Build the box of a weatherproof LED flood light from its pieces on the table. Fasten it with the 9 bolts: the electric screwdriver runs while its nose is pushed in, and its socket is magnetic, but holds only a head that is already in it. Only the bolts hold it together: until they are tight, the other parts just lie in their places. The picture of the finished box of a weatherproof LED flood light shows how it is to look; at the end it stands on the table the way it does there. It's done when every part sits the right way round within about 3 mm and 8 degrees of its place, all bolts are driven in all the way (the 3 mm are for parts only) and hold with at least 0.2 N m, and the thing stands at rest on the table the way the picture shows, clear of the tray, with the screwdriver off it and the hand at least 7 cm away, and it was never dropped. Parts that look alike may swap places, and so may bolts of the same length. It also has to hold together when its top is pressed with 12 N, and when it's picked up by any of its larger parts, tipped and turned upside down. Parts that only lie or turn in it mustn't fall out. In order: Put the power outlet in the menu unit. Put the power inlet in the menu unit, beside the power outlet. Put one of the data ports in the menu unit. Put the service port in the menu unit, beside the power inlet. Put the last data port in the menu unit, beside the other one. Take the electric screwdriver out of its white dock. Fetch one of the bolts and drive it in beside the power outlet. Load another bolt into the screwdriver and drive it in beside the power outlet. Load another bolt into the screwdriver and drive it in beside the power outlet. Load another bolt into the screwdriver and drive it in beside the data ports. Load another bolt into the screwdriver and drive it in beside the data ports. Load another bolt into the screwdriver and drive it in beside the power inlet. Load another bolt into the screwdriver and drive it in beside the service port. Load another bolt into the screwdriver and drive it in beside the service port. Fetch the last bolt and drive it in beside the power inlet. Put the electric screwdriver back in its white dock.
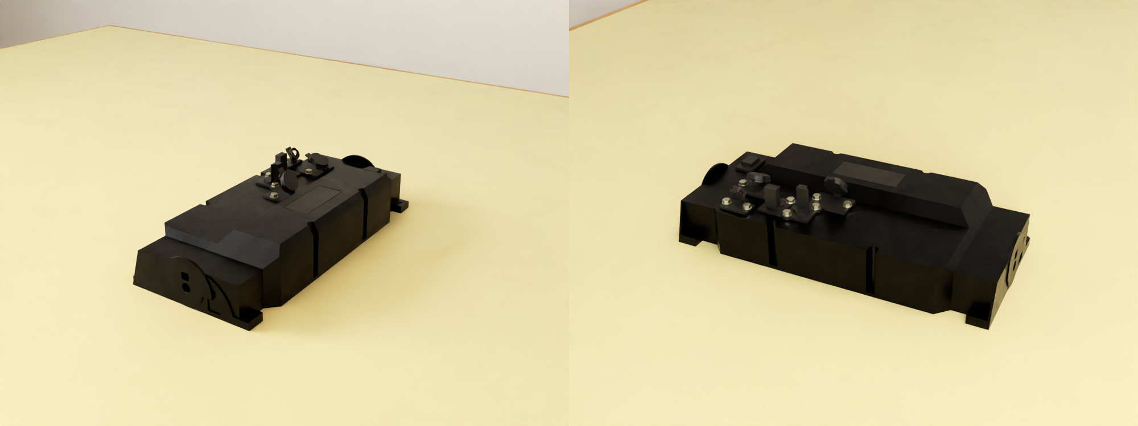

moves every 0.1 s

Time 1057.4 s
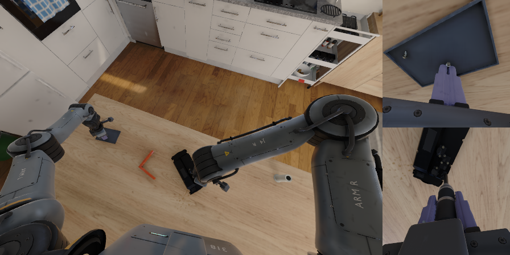C568 R511664254501600499541501591030e572562277 L348709315478596482563499423002e376601270 E510568

L508482499500501498500
L518482495500502495500
L529484491500503493500
L538488489500504491500
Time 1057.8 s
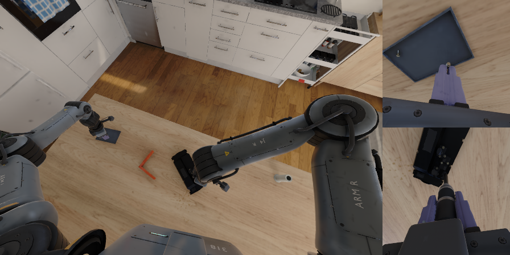C568 R511664254501600499541501591030e572562277 L358702313485597483560495420002e368594265 E510568

L545491488501504489500
L547494486501505488500
L548495485501505488500
L549495486501505488500
